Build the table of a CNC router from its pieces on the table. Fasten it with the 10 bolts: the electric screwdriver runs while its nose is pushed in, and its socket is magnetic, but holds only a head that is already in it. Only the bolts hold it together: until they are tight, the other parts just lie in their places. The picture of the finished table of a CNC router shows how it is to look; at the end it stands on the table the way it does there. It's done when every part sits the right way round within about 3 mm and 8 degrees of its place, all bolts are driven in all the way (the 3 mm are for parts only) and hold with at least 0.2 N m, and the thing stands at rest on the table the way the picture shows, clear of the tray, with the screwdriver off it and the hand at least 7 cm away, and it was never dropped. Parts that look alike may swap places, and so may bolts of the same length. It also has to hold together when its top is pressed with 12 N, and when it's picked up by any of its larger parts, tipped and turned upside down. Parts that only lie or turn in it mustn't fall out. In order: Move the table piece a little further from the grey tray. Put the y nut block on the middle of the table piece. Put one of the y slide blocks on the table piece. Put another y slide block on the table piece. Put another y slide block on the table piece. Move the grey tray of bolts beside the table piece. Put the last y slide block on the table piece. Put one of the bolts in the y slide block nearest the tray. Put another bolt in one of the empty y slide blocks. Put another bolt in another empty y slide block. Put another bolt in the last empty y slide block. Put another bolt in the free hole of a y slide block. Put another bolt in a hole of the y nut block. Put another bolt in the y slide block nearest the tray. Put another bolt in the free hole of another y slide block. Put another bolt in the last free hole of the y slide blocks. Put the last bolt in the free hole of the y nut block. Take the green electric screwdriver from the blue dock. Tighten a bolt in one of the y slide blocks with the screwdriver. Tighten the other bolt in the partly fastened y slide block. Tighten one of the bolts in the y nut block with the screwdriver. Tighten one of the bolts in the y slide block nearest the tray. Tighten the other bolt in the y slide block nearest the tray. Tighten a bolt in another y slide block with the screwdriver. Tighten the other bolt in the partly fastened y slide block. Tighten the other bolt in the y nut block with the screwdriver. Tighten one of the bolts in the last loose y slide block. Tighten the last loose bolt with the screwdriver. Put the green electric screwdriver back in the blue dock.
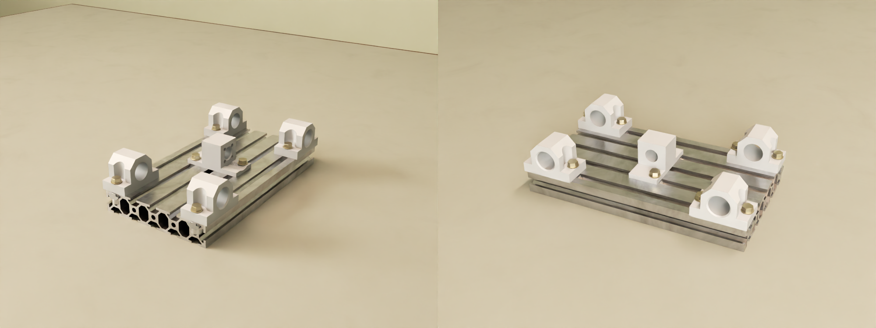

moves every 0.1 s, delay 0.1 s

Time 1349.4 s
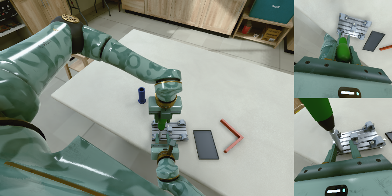C552 R518667322500546589600500500039e563612225 L516631323501600499600499500036e450550340

hold
hold
L500501501
hold
hold
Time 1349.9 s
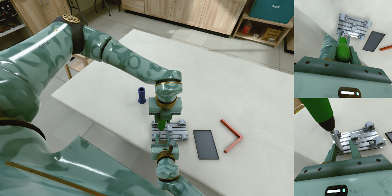C552 R518667322500546589600500500039e563612225 L516631323500600500600500500036e450550340

hold
hold
hold
hold
hold
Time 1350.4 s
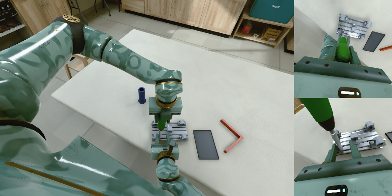C552 R518667322500546589600500500039e563612225 L516631323500600500600500500036e450550340

hold
hold
hold
hold
hold
hold
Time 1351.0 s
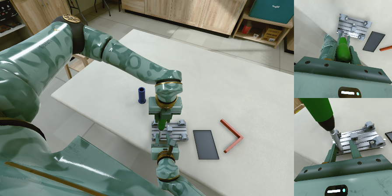C552 R518667322500546589600500500039e563612225 L516631323500600500600500500036e450550340

hold
hold
hold
L500502500
L500503500
L500503501
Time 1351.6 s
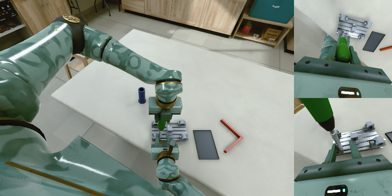C552 R518667322500546589600500500039e563612225 L516631323500600500600500500036e450550340

L500503501
hold
hold
hold
hold
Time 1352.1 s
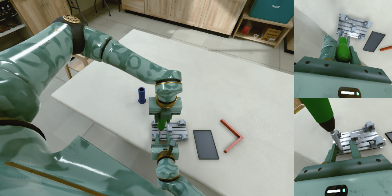C552 R518667322500546589600500500039e563612225 L516632323500600500600500500036e450551340

hold
hold
hold
hold
hold
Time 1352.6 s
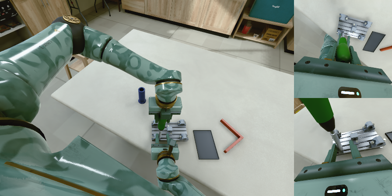C552 R518667322500546589600500500039e563612225 L516632323500600500600500500036e450551340

hold
hold
hold
hold
hold
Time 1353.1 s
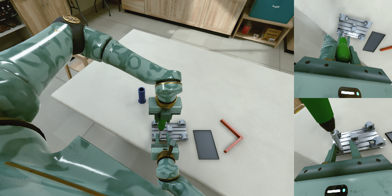C552 R518667322500546589600500500039e563612225 L516632323500600500600500500036e450551340

hold
L500503500
hold
hold
hold
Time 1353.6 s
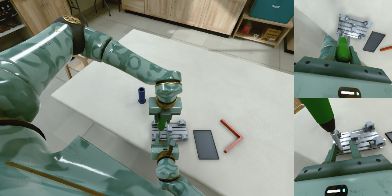C552 R518667322500546589600500500039e564612225 L516632323500600500600500500036e450551340

hold
L500503500
hold
hold
L500503501
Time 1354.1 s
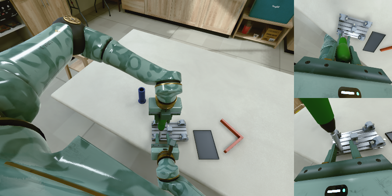C552 R518667322500546589600500500039e564612225 L516632323500600500600500500036e450551340

hold
hold
hold
L500503500
hold
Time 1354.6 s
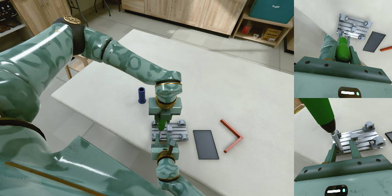C552 R518667322500546589600500500039e564612225 L516632323500600499600500500036e450551340

hold
hold
L500503500
hold
hold
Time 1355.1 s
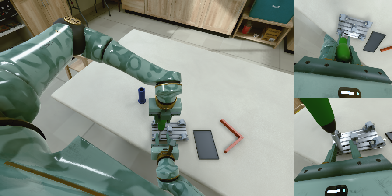C552 R518667322500546589600500500039e564612225 L516633323500600500600500500036e450551340

L500503501
hold
L500503500
hold
hold
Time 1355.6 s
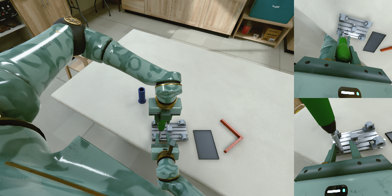C552 R518667322500546589600500500039e564612225 L516633323500600500600500500036e450551340

L500503501
hold
L500503500
hold
L500503500
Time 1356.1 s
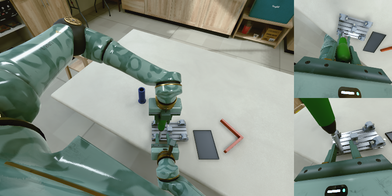C552 R518667322500546589600500500039e564612225 L516633323500600500600500500036e450551340

hold
hold
hold
L500504500
hold
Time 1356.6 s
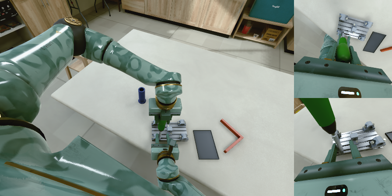C552 R518667322500546589600500500039e563612225 L516633323500600500600500500036e450552340

hold
hold
hold
hold
hold
hold
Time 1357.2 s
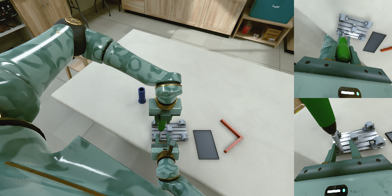C552 R518667322500546589600500500039e564612225 L516633323500600500600500500036e451552340

Le485538491
hold
L498503501
hold
L500503500
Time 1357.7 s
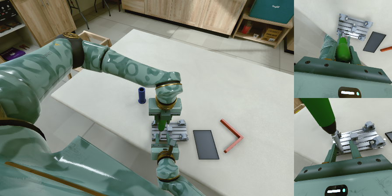C552 R519667322500546589600500500039e564612225 L516633323500600500600500500036e447560338

hold
hold
hold
hold
hold
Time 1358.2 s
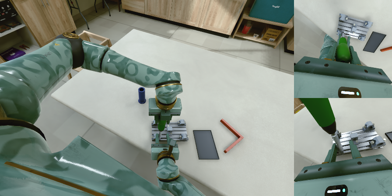C552 R518667322500546589600500500039e564612225 L516633323500600500600500499036e447561338

hold
hold
hold
hold
hold
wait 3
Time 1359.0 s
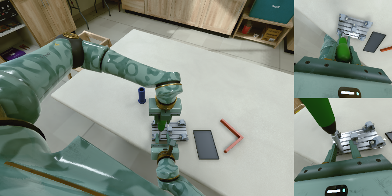C552 R518667322500546589600500500039e564612225 L516633323500600500600500499036e447561338

hold
hold
hold
hold
hold
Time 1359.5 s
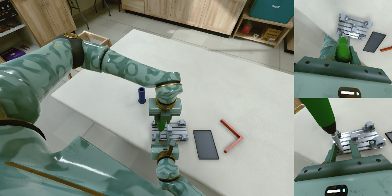C552 R518667322500546589600500500039e564612225 L516633323500600500600500499036e447561338

hold
hold
hold
hold
hold
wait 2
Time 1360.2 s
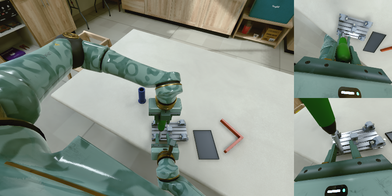C552 R518667322500546589600500500039e564612225 L516633323500600500600500499036e447561338

hold
hold
hold
hold
hold
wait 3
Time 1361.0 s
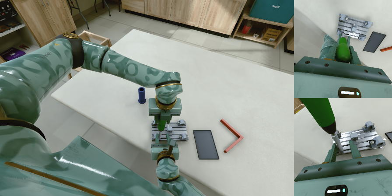C552 R518667322500546589600500500039e564612225 L516633323500600500600500499036e447561338

hold
hold
hold
hold
hold
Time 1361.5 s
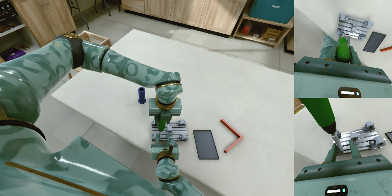C552 R518667322500546589600500500039e564612225 L516633323500600500600500499036e447561338

hold
hold
hold
hold
hold
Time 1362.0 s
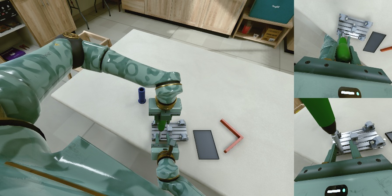C552 R518667322500546589600500500039e564612225 L516633323500600500600500499036e447561338

hold
hold
hold
hold
hold
hold
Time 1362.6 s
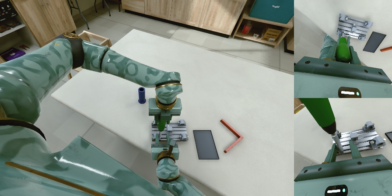C552 R518667322500546589600500500039e564612225 L516633323500600500600500499036e447561338

hold
hold
hold
hold
hold
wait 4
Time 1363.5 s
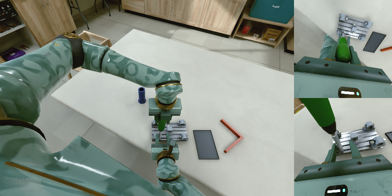C552 R518667322500546589600500500039e564612225 L516633323500600500600500499036e447561338

hold
hold
hold
hold
hold
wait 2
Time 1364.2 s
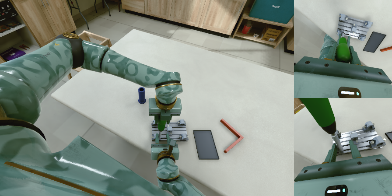C552 R518667322500546589600500500039e564612225 L516633323500600500600500499036e447561338

hold
hold
hold
hold
hold
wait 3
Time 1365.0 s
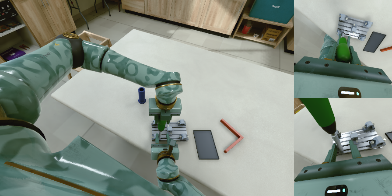C552 R518667322500546589600500500039e564612225 L516633323500600500600500499036e447561338

L500496501
L500488501
L500482502
L500476502
L501474500500500501500
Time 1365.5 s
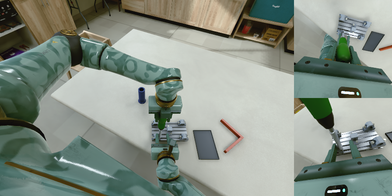C552 R518667322500546589600500500039e563612225 L516629323500600500600500500036e446558338

L501474499
L498475500
L492478500
L480486500
L470496499
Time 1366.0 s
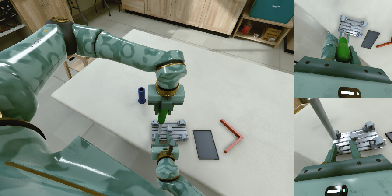C552 R518667322500546589600500500039e563612225 L513615323500600500600500499036e441550340

L472509499
L482522499
L492525499
L498520499
L500511499
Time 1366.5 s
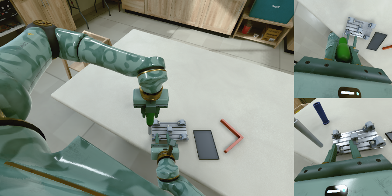C552 R519667322500546589600500500039e564612225 L504622323500600500600500500036e434553338

hold
hold
hold
hold
hold
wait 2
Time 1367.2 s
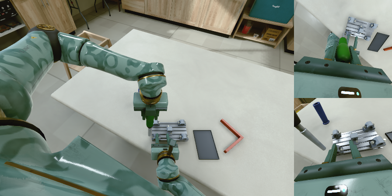C552 R518667322500546589600500500039e564612225 L503625323500600500600500500036e434555338

hold
hold
hold
hold
hold
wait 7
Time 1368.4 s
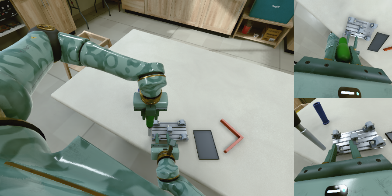C552 R518667322500546589600500500039e564612225 L503625323500600500600500500036e434555338

hold
hold
hold
hold
hold
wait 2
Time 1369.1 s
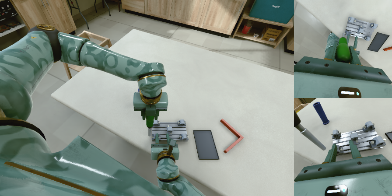C552 R518667322500546589600500500039e564612225 L503625323500600500600500500036e434555338

hold
hold
hold
hold
hold
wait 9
